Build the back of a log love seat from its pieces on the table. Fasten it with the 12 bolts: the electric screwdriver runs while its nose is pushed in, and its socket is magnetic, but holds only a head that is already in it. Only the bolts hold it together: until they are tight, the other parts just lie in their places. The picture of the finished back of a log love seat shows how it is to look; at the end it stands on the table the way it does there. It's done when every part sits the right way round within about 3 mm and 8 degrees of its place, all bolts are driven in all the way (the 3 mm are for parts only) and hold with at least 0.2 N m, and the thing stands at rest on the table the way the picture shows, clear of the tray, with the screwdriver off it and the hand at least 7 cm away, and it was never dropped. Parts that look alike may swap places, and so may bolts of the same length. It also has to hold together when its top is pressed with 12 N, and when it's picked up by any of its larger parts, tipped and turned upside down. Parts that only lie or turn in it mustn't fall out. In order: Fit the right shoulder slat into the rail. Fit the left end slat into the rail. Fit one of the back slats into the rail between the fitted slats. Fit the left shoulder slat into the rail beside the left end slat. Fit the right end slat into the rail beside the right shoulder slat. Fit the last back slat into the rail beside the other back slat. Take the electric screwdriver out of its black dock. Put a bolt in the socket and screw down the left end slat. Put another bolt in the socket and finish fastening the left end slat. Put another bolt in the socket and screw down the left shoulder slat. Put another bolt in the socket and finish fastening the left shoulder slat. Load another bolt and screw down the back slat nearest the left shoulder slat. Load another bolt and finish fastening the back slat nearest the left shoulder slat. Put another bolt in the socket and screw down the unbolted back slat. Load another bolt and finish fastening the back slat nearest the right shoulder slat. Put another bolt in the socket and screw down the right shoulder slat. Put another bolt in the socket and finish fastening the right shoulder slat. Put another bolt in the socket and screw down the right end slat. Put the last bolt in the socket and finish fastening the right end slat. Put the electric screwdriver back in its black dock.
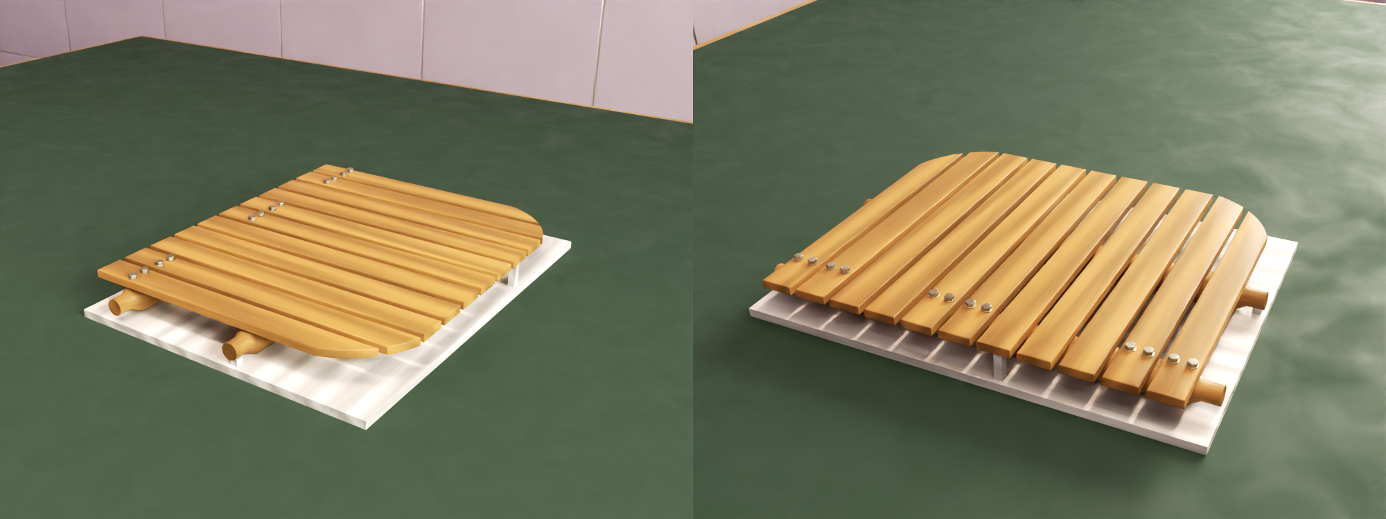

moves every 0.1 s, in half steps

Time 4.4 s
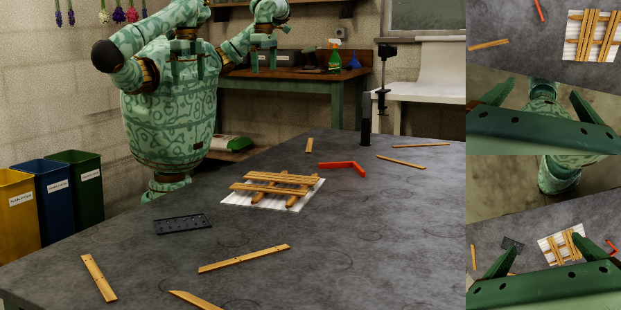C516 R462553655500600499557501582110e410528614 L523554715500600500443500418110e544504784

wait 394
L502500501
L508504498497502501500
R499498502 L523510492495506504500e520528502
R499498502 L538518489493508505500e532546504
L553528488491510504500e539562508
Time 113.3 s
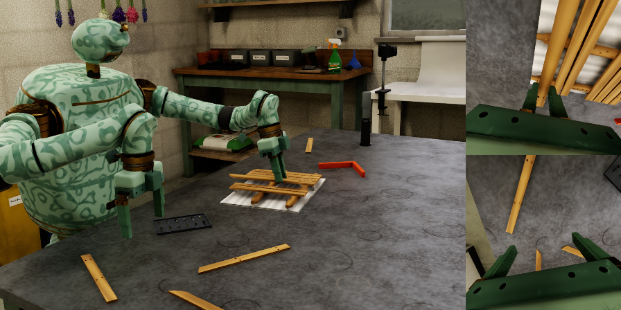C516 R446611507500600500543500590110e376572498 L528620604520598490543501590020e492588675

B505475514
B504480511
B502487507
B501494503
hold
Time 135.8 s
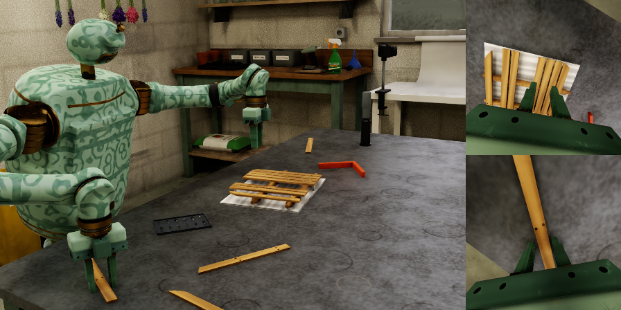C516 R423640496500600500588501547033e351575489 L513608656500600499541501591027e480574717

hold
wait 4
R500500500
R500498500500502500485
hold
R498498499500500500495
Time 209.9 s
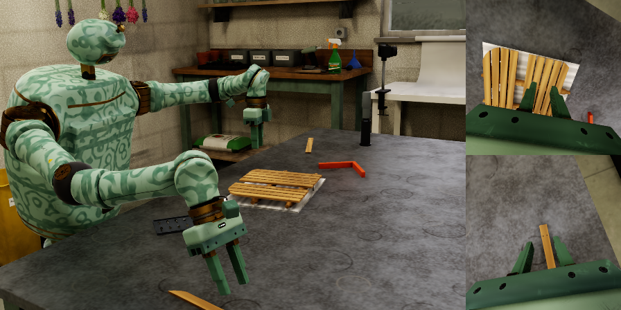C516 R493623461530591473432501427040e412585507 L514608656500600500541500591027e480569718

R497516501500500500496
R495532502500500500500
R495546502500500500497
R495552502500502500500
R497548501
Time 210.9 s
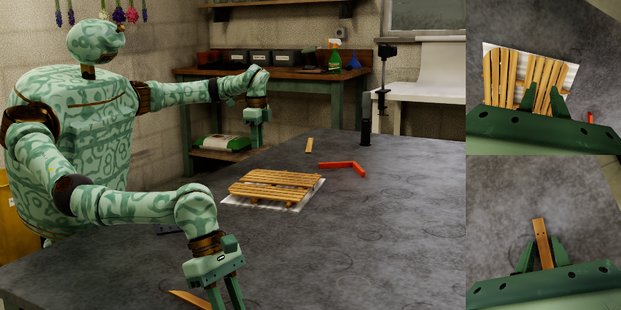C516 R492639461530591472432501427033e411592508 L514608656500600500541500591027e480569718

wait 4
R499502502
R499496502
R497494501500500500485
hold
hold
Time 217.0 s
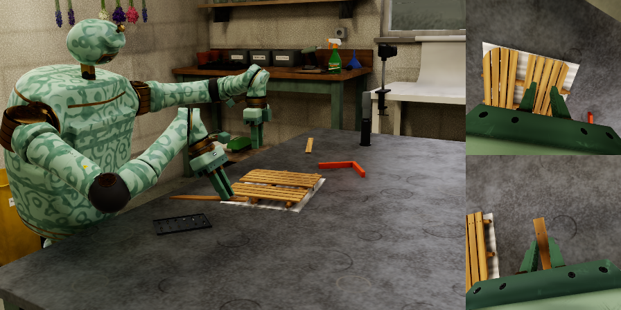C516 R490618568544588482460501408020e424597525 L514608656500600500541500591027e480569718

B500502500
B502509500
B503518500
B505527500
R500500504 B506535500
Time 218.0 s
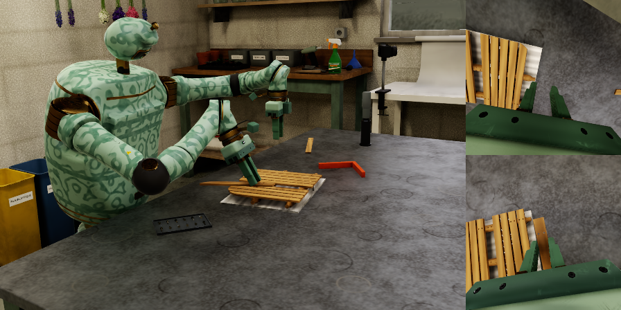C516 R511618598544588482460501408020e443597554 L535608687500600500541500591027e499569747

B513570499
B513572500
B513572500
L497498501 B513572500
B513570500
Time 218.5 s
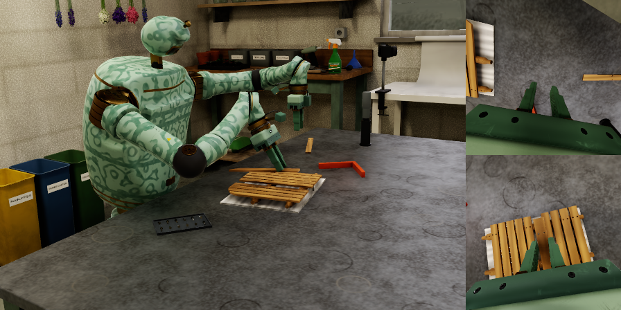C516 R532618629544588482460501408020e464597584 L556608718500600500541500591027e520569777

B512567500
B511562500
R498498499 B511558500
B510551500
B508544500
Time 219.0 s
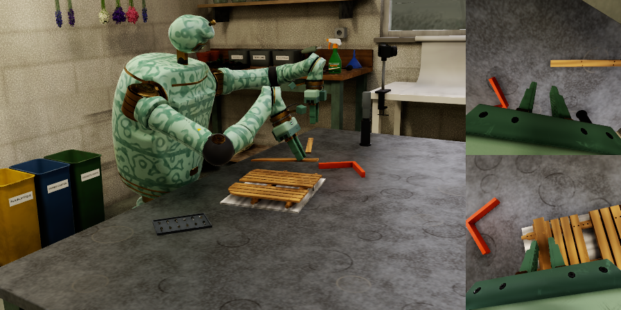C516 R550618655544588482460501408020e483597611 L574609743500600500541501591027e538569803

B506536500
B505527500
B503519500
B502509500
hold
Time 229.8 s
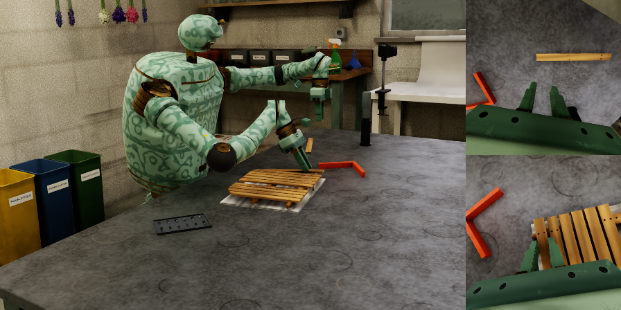C516 R555630662546587481459502409020e485606621 L579608752500600500541500591027e546569814

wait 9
R499500502500500500515
hold
R500500500500500500495
R498498499
hold
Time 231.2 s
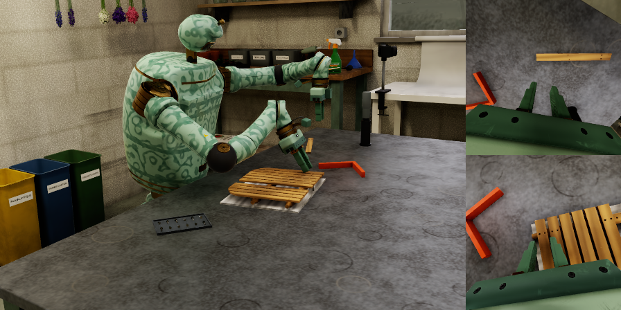C516 R555631662545587481459502409027e485606621 L579608752500600500541500591027e546569814

hold
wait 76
R500494500 L498500499500494500504
R500484500 L497504498500486500500
R497464498 L494508494500470500504
R492444491502500501500 L489516491500450500500
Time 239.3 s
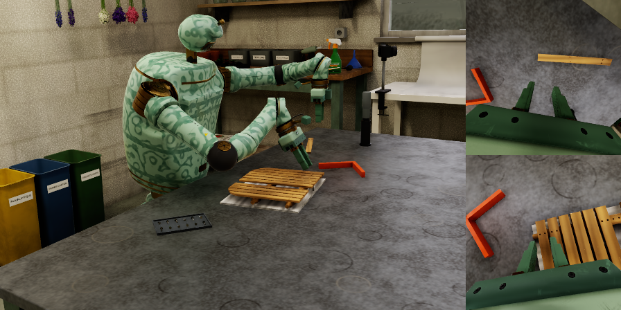C516 R554627662546587481459502409027e486603620 L579609751500600500531500595035e546569814

R481438477502500504500 L485522487500430500504
R467444461504500509500e492458461 L483528486500414500500
R455460442506502515500 L482530483500406500504
R447476427506502517500 L480532482500404500500
R442486416507500520500 L480534482500404500500
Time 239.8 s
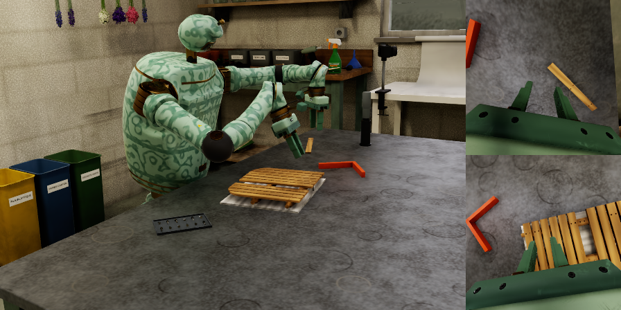C516 R546615650538591485459502409027e481594609 L575617748500600500458500591043e546569813

R438488410509500521500e435478436 L480532482500404500500
R437488409509500521500 L482528483500412500500
R438490410509500521500 L485522487500426500500
R437488412509500521500 L489514491500446500500
R436486413509500521500 L494506494500468500500
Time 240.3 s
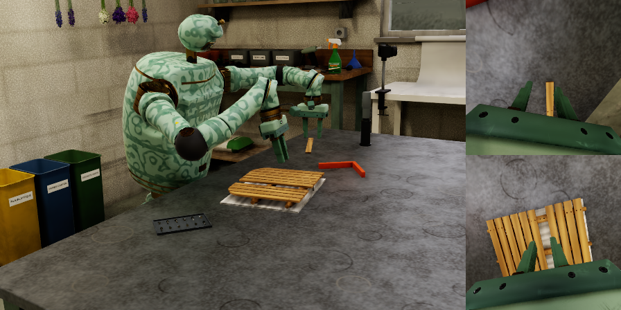C516 R530612628521597492459502409027e464587594 L570624744500600500409500541043e547569812

R435484412507502520500e435472465 L498502496498486499500
R435484412507502520500
R438486419507500520500 L499500502500498500500
R446488428508500518500e448460478 L499498502
R458490444506500515500
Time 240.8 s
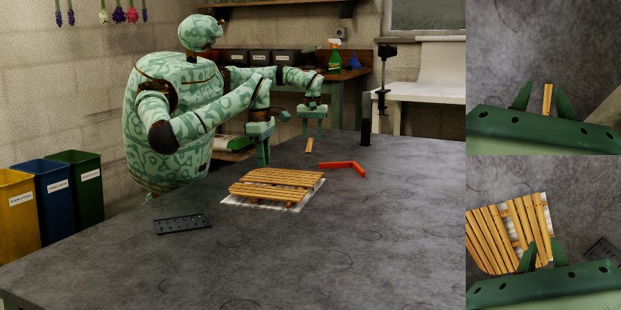C516 R514609607505600499459501409027e448579587 L570624743500600500406500534043e547569812

R473492462501500510500
R484496479502500505500
R493498492
hold
hold
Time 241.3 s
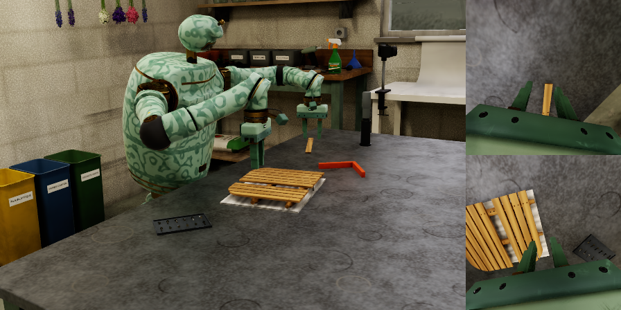C516 R511608601500600501458501409027e444577585 L570624743500600500406500534043e547569812

hold
B500501501
B501504511
B503511528
B504517544
B504520551
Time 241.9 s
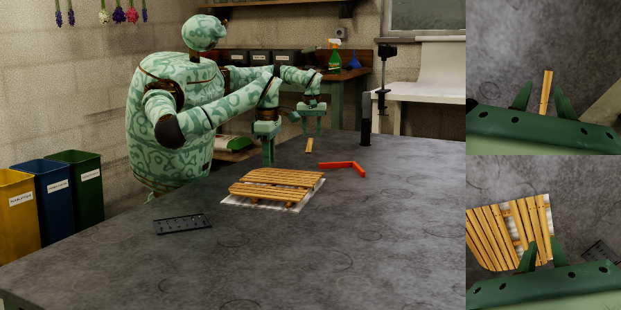C516 R519608608501600501463501407027e457577590 L571624753500600500404500529043e544569823

B504518548
B503513535
hold
hold
hold
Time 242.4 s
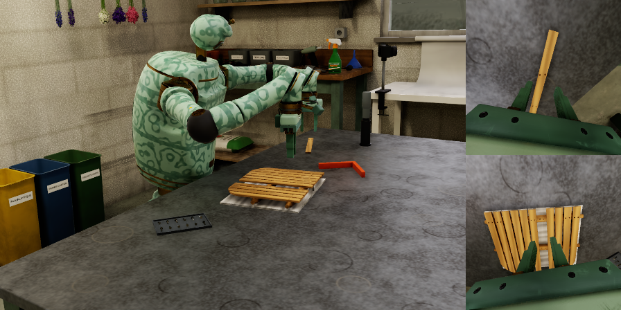C516 R537608626500600501475501403027e474577598 L571624776500600500402500518043e537569839

hold
hold
hold
hold
hold
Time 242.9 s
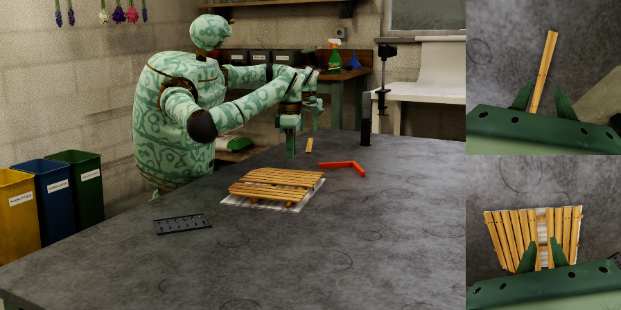C516 R537608626500600501475501403027e474577598 L571624776500600500402500518043e537569839

hold
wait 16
L500500500500500500496
L499504502
L499512502500500500492
L500528500
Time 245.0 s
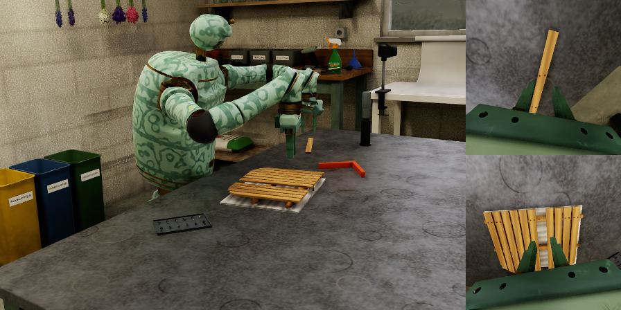C516 R537608625500600501475501403027e474577598 L571626776500600500402500518035e537570839

L503542499500502500497
L503550499
L503548499
L502542501
L500534500499502497500
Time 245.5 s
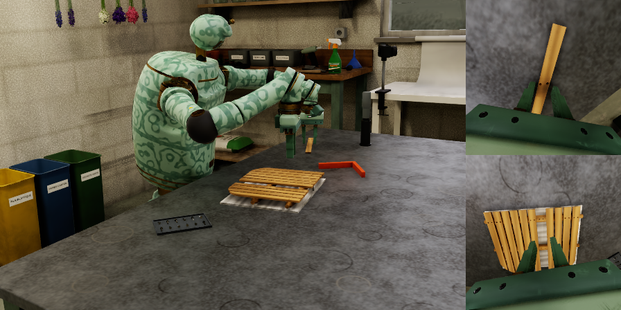C516 R537608625500600501475501403027e474577598 L572638776500600500402500519032e537575838

L500524500
L500514500
L502506501500500500500
hold
hold
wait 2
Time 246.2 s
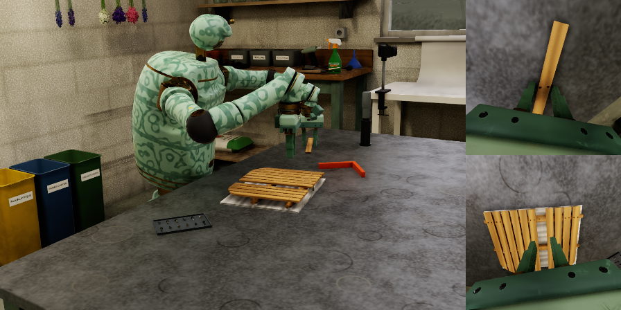C516 R537608625500600501475501403027e474577598 L572641776500600500402500519032e537577838

L499502502
L499498502
L499496502500500500485
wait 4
L500498500500500500495
hold
hold
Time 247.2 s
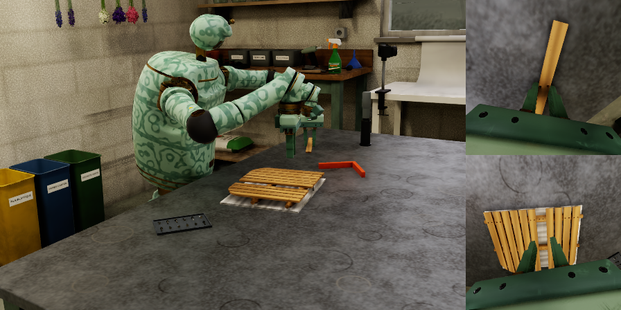C516 R537608625500600501475501403027e474577598 L572640776500600500402500519020e537577838

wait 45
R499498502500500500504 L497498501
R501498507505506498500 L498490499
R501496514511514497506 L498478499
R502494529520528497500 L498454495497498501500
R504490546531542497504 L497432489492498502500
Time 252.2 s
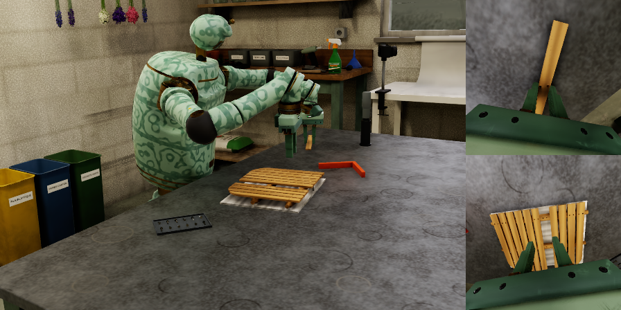C516 R537607629502600508465509407036e473577598 L572636775500600499402500519020e537575838

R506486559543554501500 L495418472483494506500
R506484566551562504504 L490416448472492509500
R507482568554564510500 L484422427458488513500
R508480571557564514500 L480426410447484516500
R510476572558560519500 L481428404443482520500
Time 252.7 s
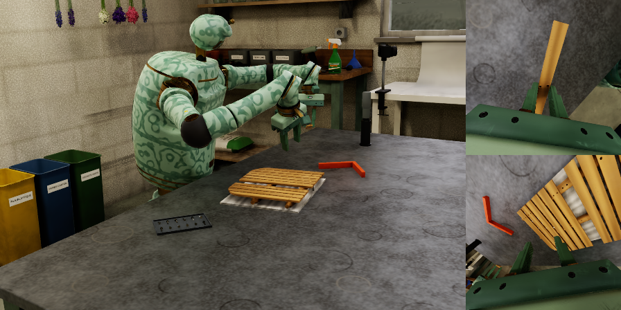C516 R539603645512588546423537448044e469580597 L569616761493595470401496511020e537570839

R511476570561556526500 L481428400441484524507
R509476569563552531500 L482428398440484526505
R509476569563548535500 L484426399441486527500
R506474570563544538500 L486424400440486528500e511522485
R507472568566538542500 L485424402442488529500
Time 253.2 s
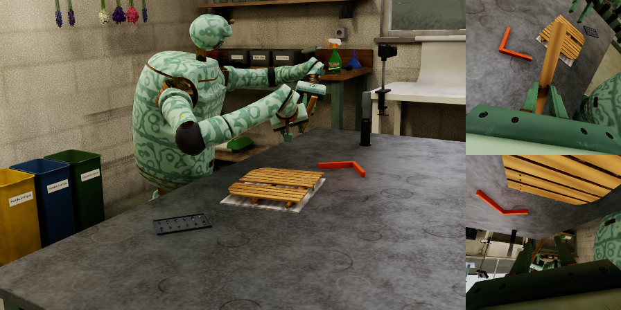C516 R542597663520557579403523508044e465585597 L565596734481565427403476504020e539574836

R508474567566532546500 L485426404442488529500
R507474568566528549500 L486426407441490531500
R509474574564522550500 L487428410443494532500
R513474579562516549500e519568531 L486430416448496530500e514570446
R516478585552508541500e530580545 L488444431458496525500
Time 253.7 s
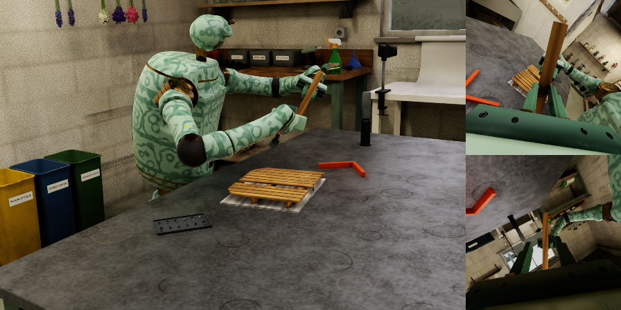C516 R545591682525516596409469529044e467596601 L561577711475517405412455515020e544587826

R515484587541504530500e536574550 L491460451470496517500e502558455
R513486579524502518500e536556546 L492476473481498510500
R511492561511502509500 L495492488e496530482
R509496542503500502500 L498498496496500502500
R506498526
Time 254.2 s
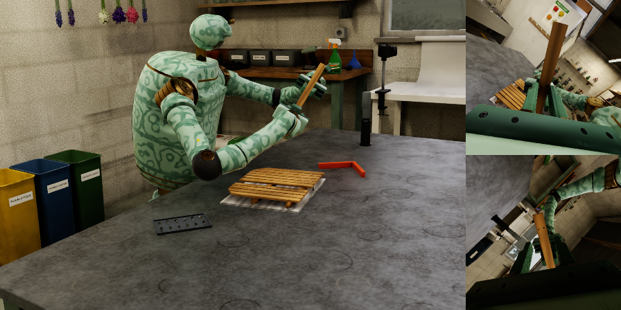C516 R549588699525501597416450522044e475608611 L560572704475500403416450521020e544596818

R503500511
R500500504
hold
hold
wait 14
R499498502502500501492
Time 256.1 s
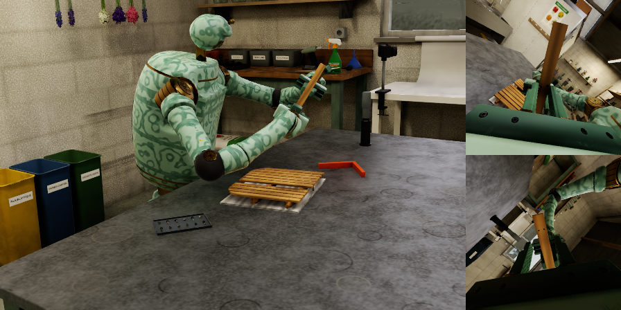C516 R549588701525501597416450522044e477609612 L560572704475500403416449521020e544596818

R501498507
R503498515
R504496521500498500500
R503494520502498501495
R501496514
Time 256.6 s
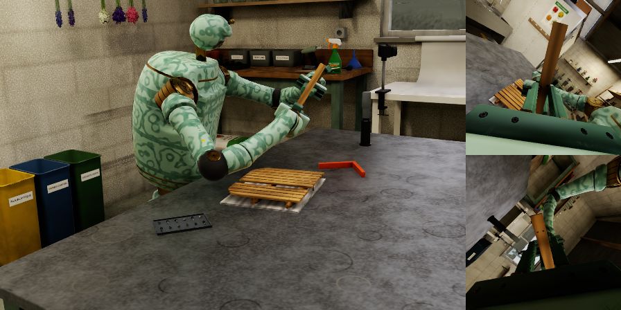C516 R550588704524500597416449520031e479609614 L560572704475500403416449521020e544596818

hold
hold
hold
R499500502500500500490
hold
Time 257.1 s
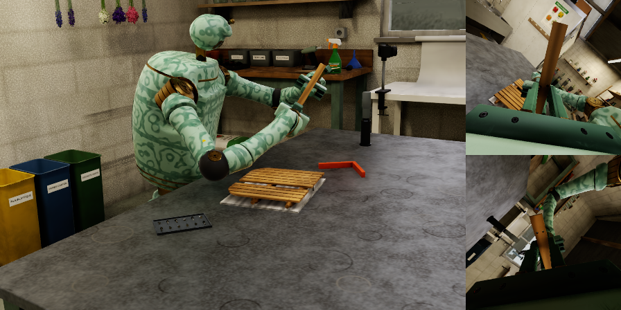C516 R551588705524499597417449520021e480609614 L560572704475500403416449521020e544596818

R499500502500500500495
hold
hold
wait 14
L500498500500500500520
hold
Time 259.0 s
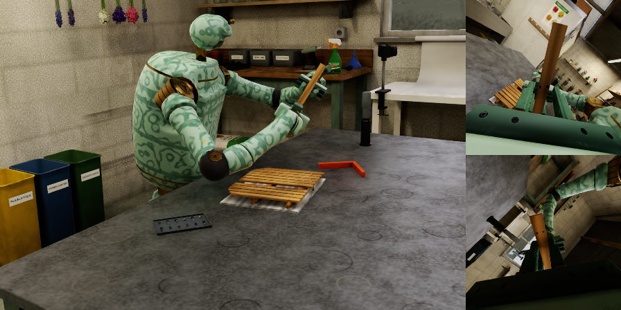C516 R551588705524499597417449520021e480610614 L560572704475500403416449521040e544596818

R498498499
hold
hold
L498500503
L500500512
L507500529501500498504
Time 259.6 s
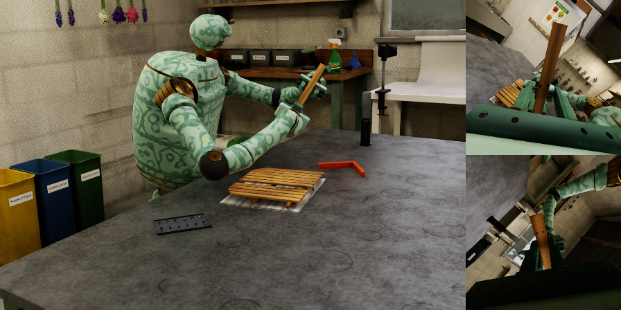C516 R551588705524499597417449520021e480609614 L560572704475500403416449521040e543596819

L513504551504500498500e483504530
L518514574514500496497
R499498502498500499500 L519526591527500492500
R498498499 L519538600544500488500
R497500494496500495500 L518550602556500486500
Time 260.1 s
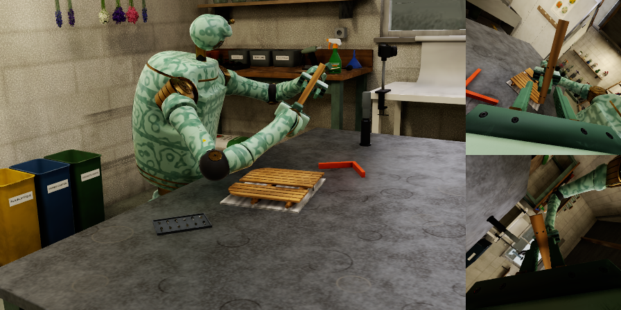C516 R551588705524500597416449521021e480609614 L564577724476519405414451512041e538591832

R496508482485500487500 L518554602564500484500
R495516465472500477500 L520556603569500484500
R489526446457498466500 L523556605572500483500
R487532430445494460500 L527558607572500483500
R486536419436488455500 L525556611573500481500
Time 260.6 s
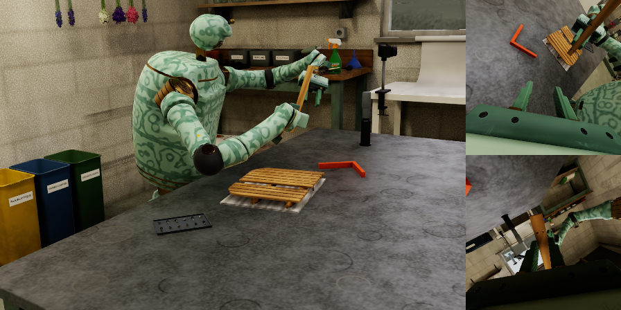C516 R549593695525522594407478530021e476602607 L570592751483572432407465486041e535575840

R487536414434482454500 L525554611573500481500
R486538411432476454500 L526550612572500483500
R484540411432470457500 L528548605569500484500
R485540413432466462500 L523540593562500484500e504474498
R486538411433460464500e494460485 L518530574549500486500
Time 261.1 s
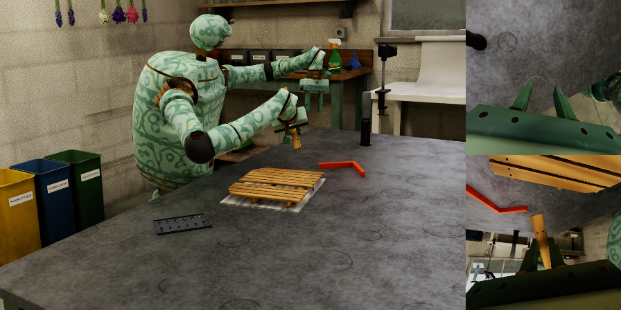C516 R545603672523564574404529506021e471591601 L577605777496599484404492473041e535568841

R485536409433456469500 L510518552533500491500
R483532408434452474500 L504508530518500496500
R483532405436448480500 L502502513510500499500
R484532403437446485500
R483532405439444491500
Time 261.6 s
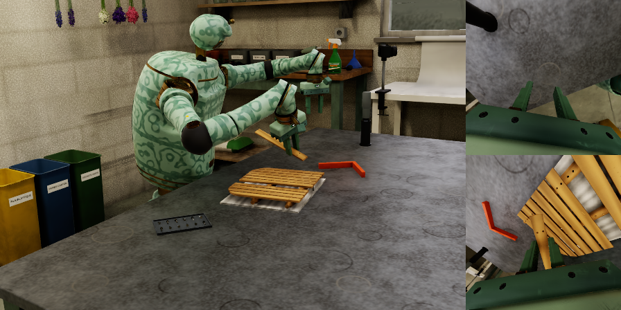C516 R541611650517590541421537452021e470584598 L578608785500600500404500473041e535566841

R481530409440444496500
R484526419446446502500
R487520433456456505500
R492514454470468504500
R495506472482480504500
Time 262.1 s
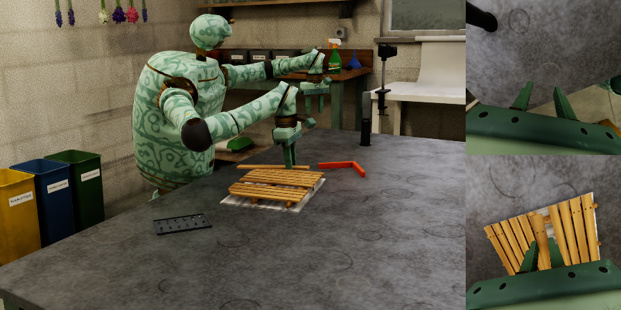C516 R537618629509600501455505411021e470582598 L578608785500600500404500473041e535566841

R496504486
R499500497497498501500
hold
R499498502
hold
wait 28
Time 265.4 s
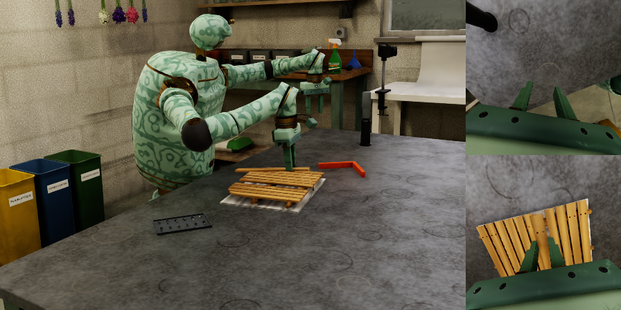C516 R537619627507600497458501409021e470582598 L578608785500600500404500473041e535566841

R500504500
R500514500
R500528500
R500540500
R501542498501498498500
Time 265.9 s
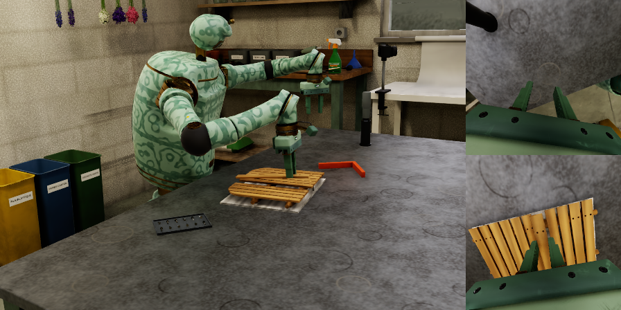C516 R537625627507600498458501409021e469585599 L578608785500600500404500473041e535566841

R501538498
R501528498
R500520500
R500512500
R500508500
